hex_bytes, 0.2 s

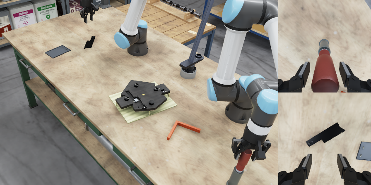R -316 872 1822, 0 100 0, -59 0 -81, 50. L 444 858 665, -2 100 -4, -100 -1 4, 58. Camera 1063, 3 64 77, 100 -4 0

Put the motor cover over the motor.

7F07DB8408018008726A0800800800800800800522
